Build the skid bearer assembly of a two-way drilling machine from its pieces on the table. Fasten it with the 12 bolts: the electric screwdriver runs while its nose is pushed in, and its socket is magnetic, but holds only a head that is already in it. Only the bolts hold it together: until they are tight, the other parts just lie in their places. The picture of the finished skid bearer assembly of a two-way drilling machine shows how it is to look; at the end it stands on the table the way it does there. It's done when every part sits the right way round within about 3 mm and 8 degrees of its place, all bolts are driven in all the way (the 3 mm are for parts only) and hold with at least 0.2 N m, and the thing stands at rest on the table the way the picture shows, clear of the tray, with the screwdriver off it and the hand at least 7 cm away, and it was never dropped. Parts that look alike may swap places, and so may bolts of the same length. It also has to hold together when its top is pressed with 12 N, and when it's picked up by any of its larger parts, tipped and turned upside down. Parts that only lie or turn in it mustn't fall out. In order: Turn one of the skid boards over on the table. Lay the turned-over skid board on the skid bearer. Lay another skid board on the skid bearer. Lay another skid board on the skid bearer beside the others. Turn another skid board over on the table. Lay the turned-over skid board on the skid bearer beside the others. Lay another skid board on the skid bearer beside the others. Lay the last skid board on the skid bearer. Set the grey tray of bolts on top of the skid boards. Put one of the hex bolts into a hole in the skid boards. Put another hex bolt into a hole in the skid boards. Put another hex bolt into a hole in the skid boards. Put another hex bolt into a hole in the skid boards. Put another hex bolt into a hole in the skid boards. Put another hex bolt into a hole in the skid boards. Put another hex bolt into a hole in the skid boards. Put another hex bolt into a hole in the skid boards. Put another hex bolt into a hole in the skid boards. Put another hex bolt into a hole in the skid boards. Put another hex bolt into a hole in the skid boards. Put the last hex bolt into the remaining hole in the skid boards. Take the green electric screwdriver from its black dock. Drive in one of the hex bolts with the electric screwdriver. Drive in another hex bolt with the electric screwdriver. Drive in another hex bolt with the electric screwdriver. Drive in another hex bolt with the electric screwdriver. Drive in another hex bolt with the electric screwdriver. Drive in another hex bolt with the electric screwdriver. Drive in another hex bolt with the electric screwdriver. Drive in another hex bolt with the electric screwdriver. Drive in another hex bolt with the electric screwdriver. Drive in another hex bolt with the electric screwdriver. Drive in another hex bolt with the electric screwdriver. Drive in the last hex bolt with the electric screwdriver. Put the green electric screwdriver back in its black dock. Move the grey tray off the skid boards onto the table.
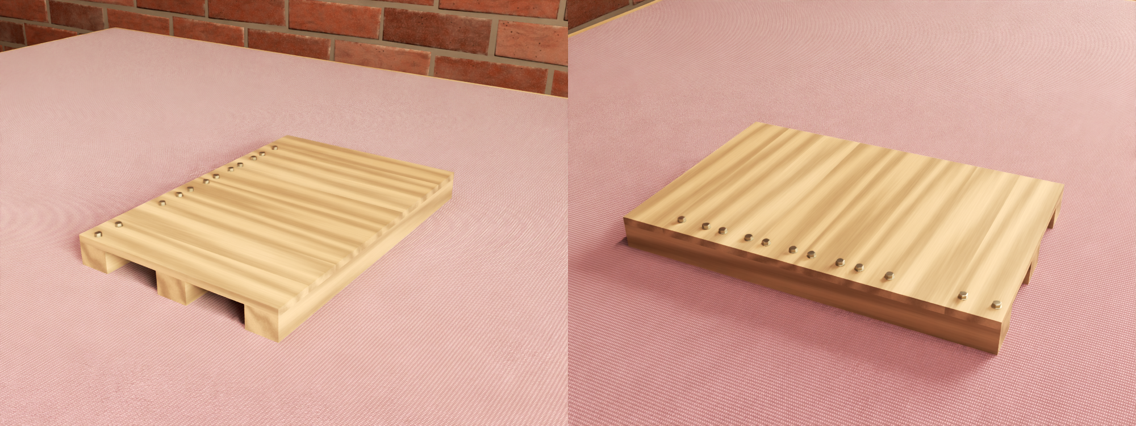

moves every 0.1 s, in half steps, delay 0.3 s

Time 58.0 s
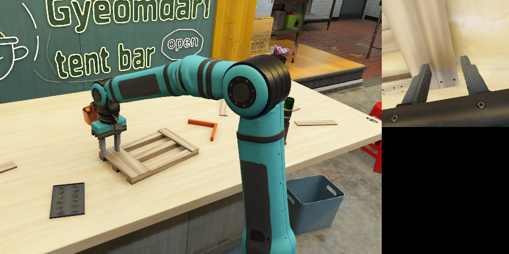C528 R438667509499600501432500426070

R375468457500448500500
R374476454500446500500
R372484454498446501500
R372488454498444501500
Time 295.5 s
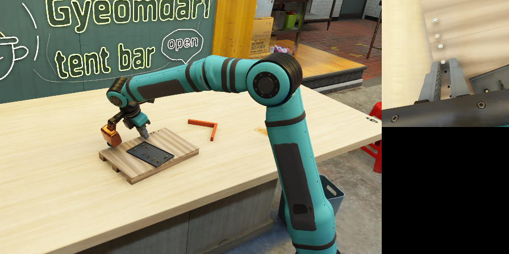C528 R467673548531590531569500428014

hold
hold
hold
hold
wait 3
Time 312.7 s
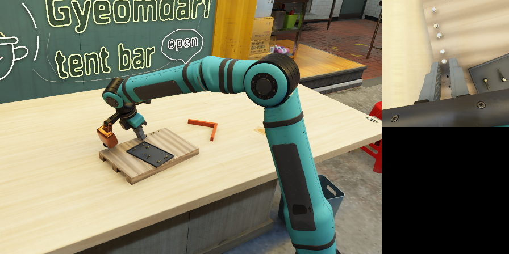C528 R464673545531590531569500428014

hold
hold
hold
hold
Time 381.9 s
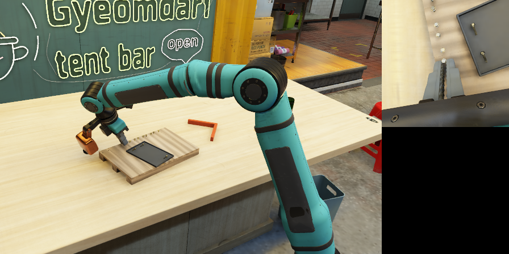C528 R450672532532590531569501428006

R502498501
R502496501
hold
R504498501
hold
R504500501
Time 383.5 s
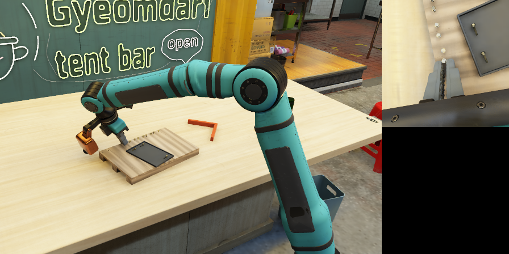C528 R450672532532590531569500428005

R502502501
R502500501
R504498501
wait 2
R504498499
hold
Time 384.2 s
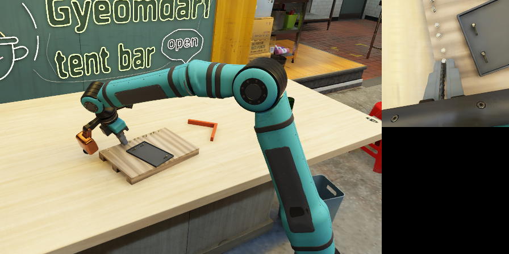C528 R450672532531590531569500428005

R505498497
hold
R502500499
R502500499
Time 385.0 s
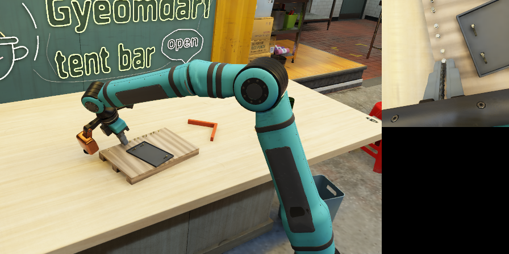C528 R450672532531590531569501428005

hold
hold
hold
hold
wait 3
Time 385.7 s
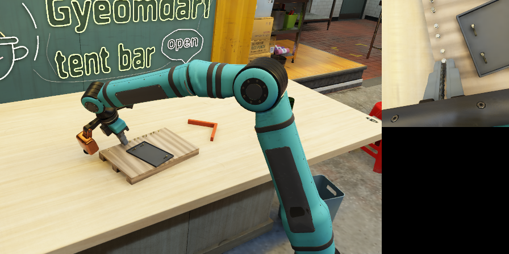C528 R450672532532590531569501428005

R502502501
R502500501
R500498500
R499496502
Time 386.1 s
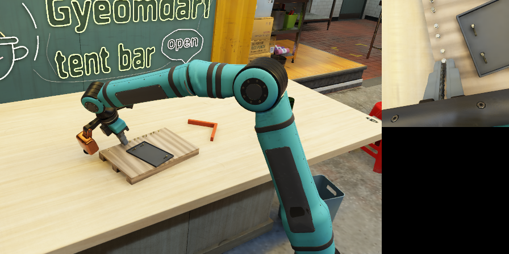C528 R450672532532590531569500428005

R498496501
R499498502
hold
hold
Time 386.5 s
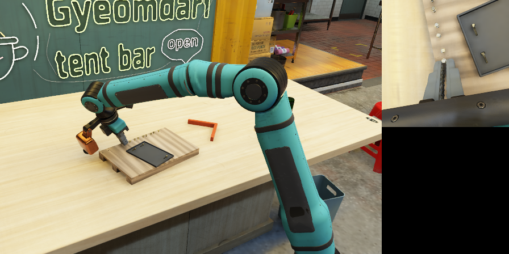C528 R450672532531590530569501428005

hold
R502498501
R502500501
hold
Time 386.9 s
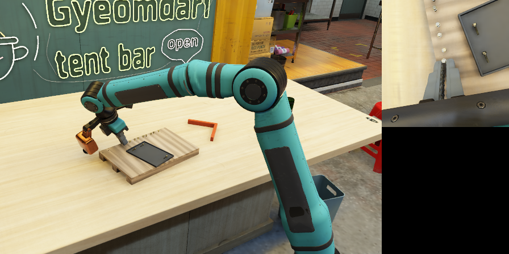C528 R449672532531590530569500428005

R502500499
R502500499
hold
hold
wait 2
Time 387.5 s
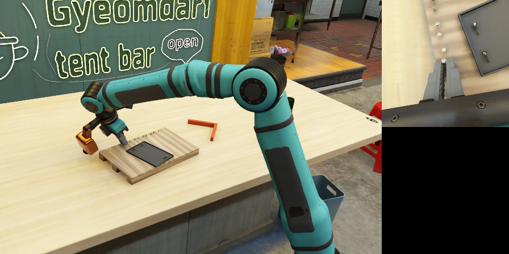C528 R450673532531590530569501428005

hold
hold
R502498501500500500514
R502498501500500500508
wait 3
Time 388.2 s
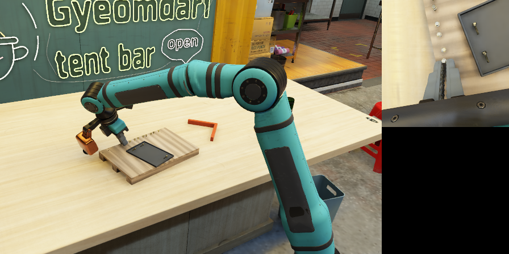C528 R449673532531590530569501428019

hold
hold
hold
hold
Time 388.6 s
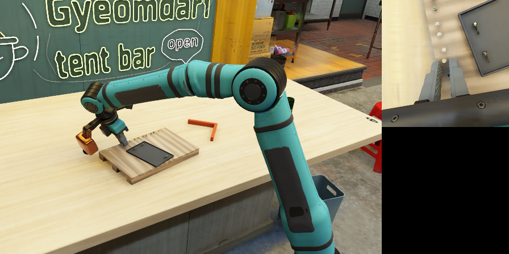C528 R449673532531590530569500428013

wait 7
R502492501
R504486501
R504478501
R506472500499500502500
R508466500496500505500
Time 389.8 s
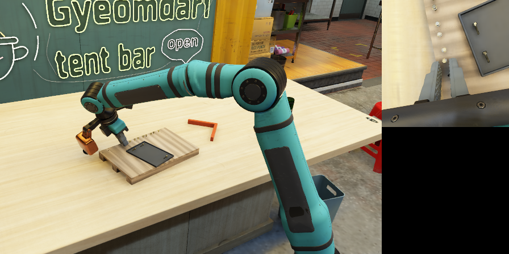C528 R449672532531590530569500428013

R513462500488498511496
R518464497477496522500
R523468494465492534500
R527472493455490545500
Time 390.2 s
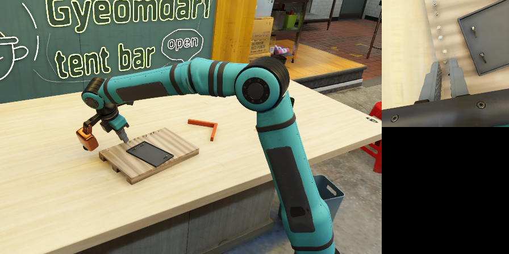C528 R451667532528592528570500428009

R531478494447490553500
R533482495442490556500
R533488493437488557500
R533490493438488555500
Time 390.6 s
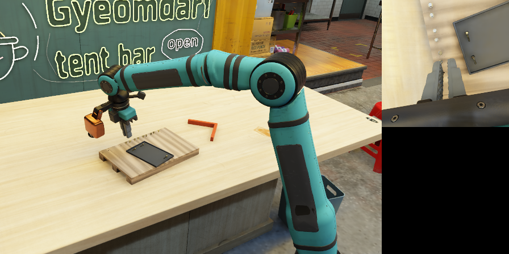C528 R454663531508599508573500431009

R534492491436488554500
R536492492436488554500
R536494492437488552500
R534500491442488554500
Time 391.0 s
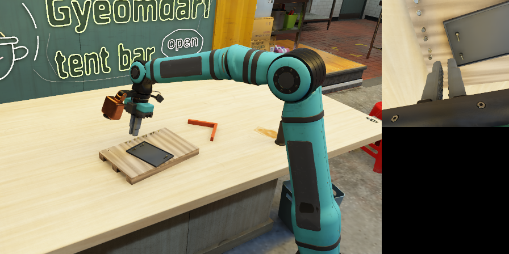C528 R459662530478594473577500437009

R529504492454488551500
R525510493468490545500
R516512494481492536500
R509512497491496522500
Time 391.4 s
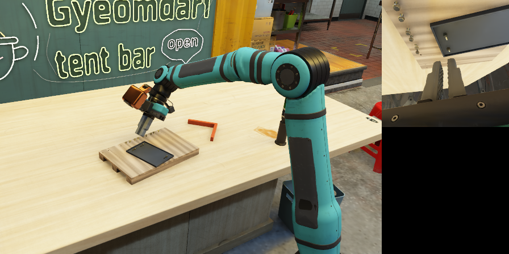C528 R465662529455567441582505442009

R505510497497498512500
hold
R502500499499500502500
hold
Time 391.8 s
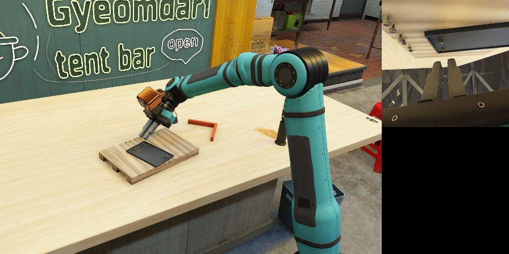C528 R467664529448557437582512444009

hold
hold
hold
hold
hold
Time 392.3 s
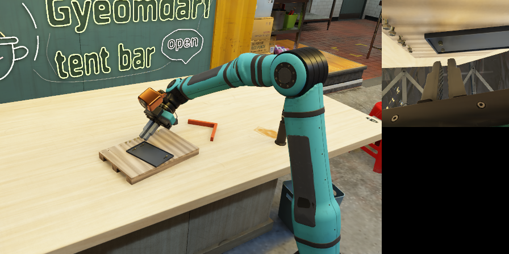C528 R467664529448557436582513444009

hold
R500504500
R500508500
R500518500
R500522500
R500522500
R498520501
R499514502
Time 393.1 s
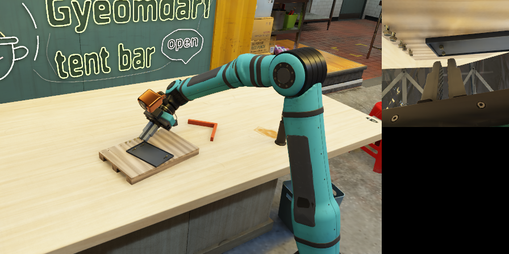C528 R467667529448557436582512444009

R499512502
hold
R502504499
hold
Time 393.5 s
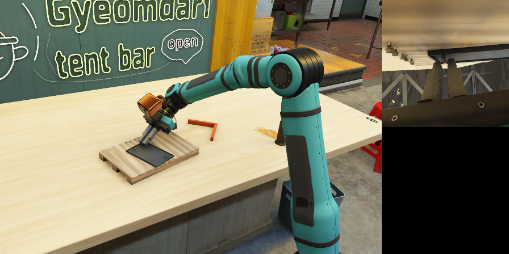C528 R466670529448557436582513444009

hold
hold
hold
hold
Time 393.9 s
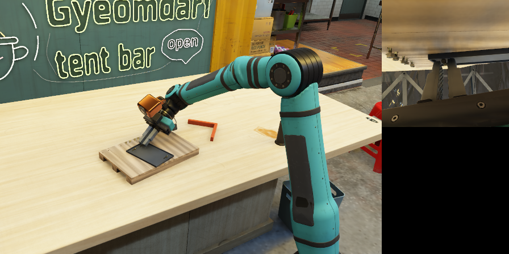C528 R466671529448557436582513444009

hold
hold
hold
R501498498500500500491
hold
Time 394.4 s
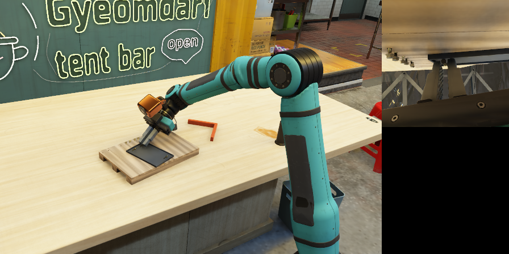C528 R466671529448557436582513444009

hold
hold
hold
hold
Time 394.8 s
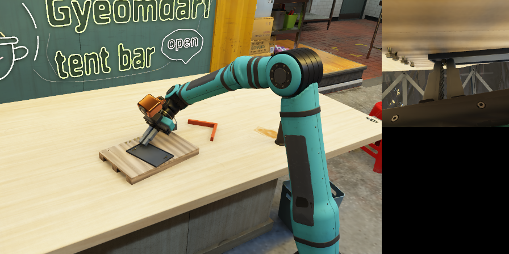C528 R466671529448557436582513444006

hold
hold
hold
hold
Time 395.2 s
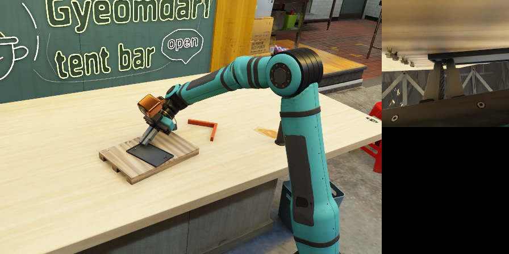C528 R466671529448557436582513444006

hold
hold
hold
hold
hold
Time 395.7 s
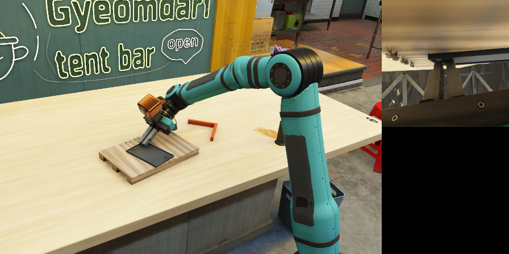C528 R466671529448557436582513444006

hold
R500496500501500498500
R500490500
R496480499503502490500
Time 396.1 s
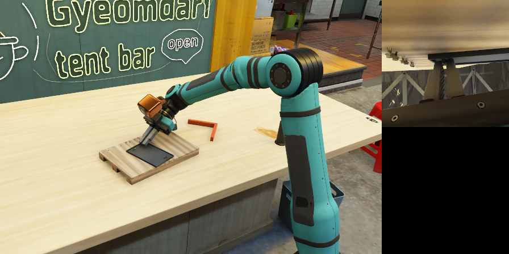C528 R466671529448557436582513444006

R492472498505502483500
R485468495515506469500
R476470491527508458500
R467472490541512452500
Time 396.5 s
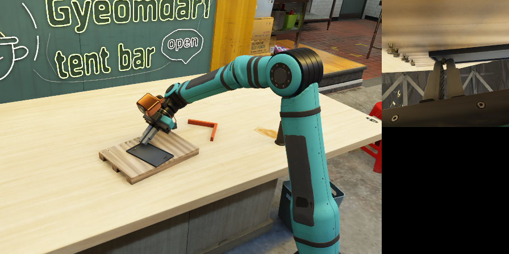C528 R466669529450559437582510443006

R461478491555514449500
R457484496561514449500
R457488498565512448500
R457492498565512448500
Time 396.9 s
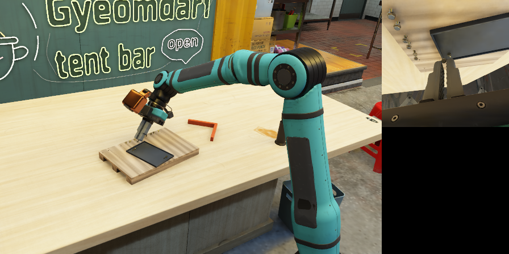C528 R460665528467584457579500439006

R456496495564512446500
R456502493564512446500
R456506493562512445500
R461512493557510448500
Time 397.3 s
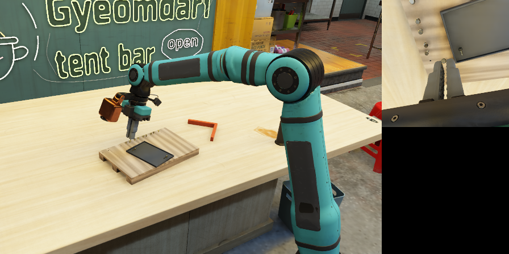C528 R454664527490599488575500434006

R466514494550510452500
R474518496538506463500
R484520499526504474500
R492516500515502486500
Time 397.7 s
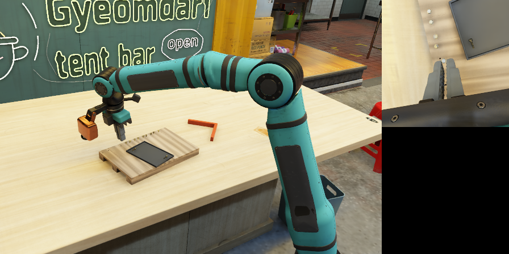C528 R447666526520596520571500429006

R500512500
R502506499
hold
hold
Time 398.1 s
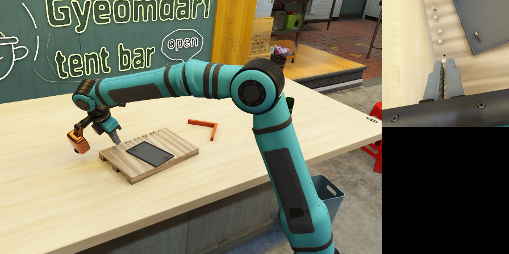C528 R444669526531590531569501428006

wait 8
R504498501
R507498504
R510500509
R510502509
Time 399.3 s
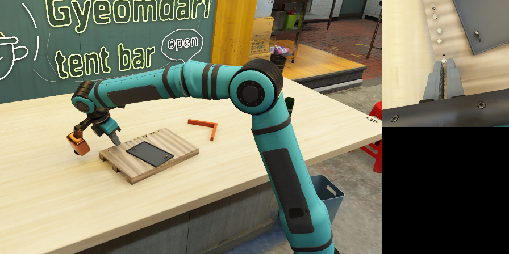C528 R444670526531590531569501428006

R508504509
R505506504
R504504501
R504504501
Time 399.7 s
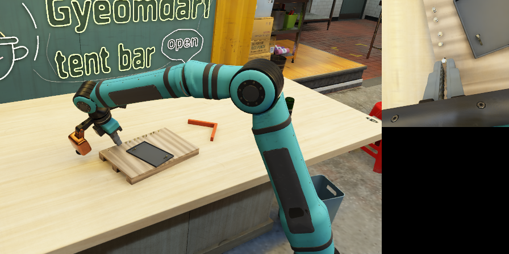C528 R445670527531590531569501428006

R502502501
hold
R502500501
hold
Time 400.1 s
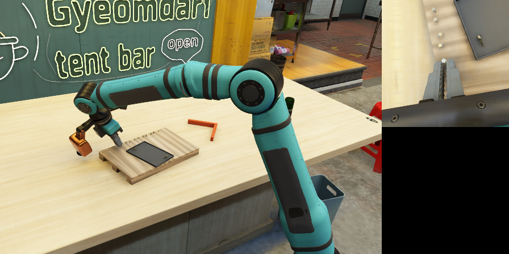C528 R445672528531590531569501428006

R502500501
R502500501
R502502501
hold
hold
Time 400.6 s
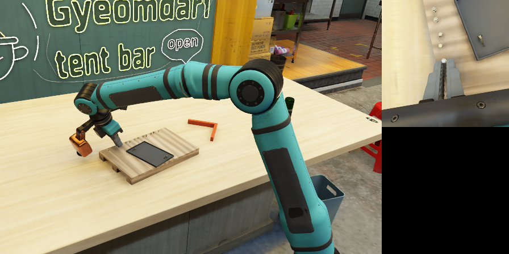C528 R445672528531590531569501428006

hold
hold
hold
hold
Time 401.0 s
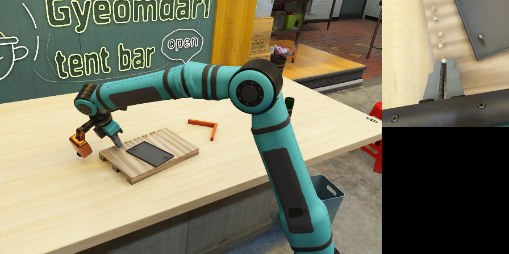C528 R445673528531590531569501428006

hold
hold
hold
hold
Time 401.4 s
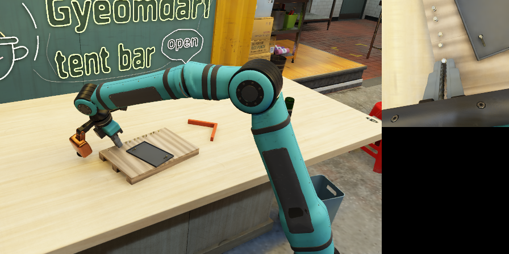C528 R445673528531590531569501428006

R502498499
R502498499500500500514
R502498499500500500508
R502498499
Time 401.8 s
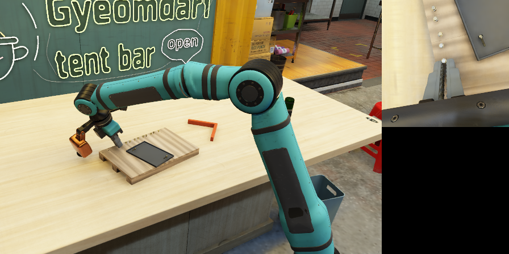C528 R445673528531590531569501428006

hold
hold
hold
hold
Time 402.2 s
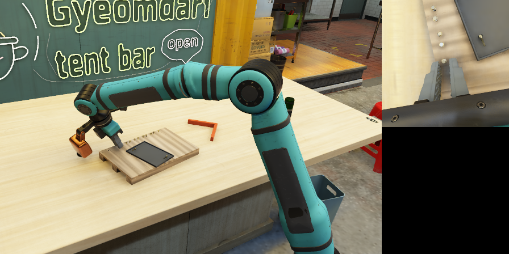C528 R445673528532590531569500428014

hold
hold
hold
hold
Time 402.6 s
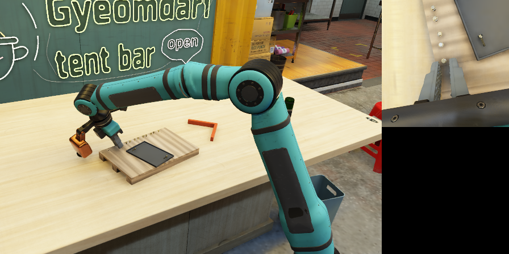C528 R445673528532590531569500428014

hold
hold
hold
hold
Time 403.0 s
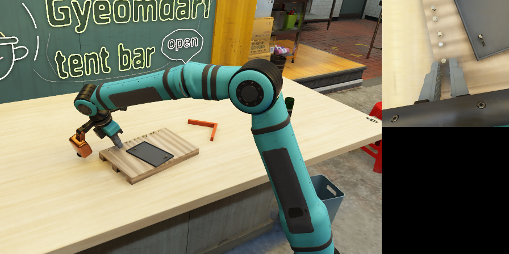C528 R445673528532590531569500428014

hold
hold
hold
hold
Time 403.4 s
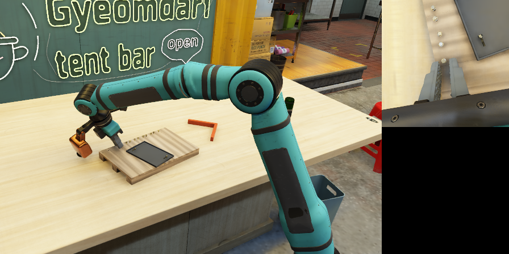C528 R445673528532590531569500428014

hold
hold
hold
hold
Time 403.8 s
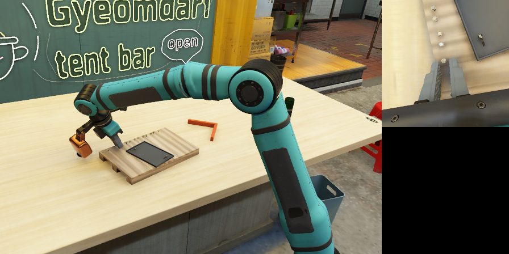C528 R445673528532590531569500428014

hold
hold
hold
hold
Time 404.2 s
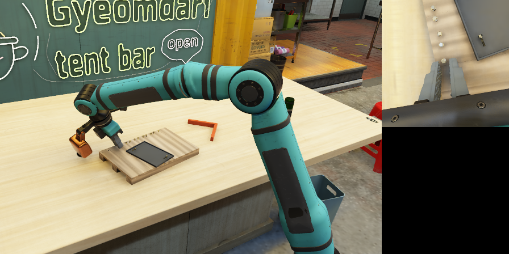C528 R445673528532590531569500428014

hold
hold
hold
hold
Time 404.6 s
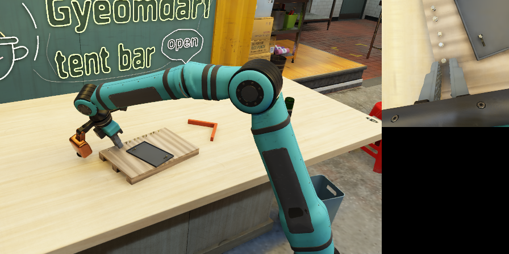C528 R445673528532590531569500428014

hold
hold
hold
hold
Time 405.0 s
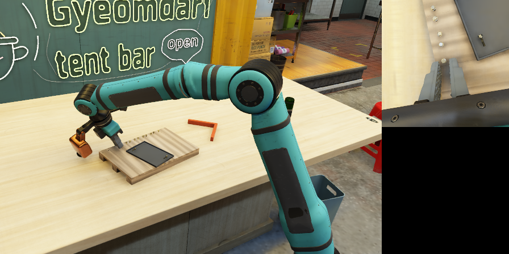C528 R445673528532590531569500428014

hold
hold
hold
hold
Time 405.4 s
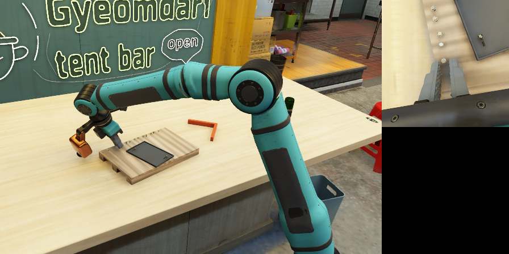C528 R445673528532590531569500428014

hold
hold
hold
hold
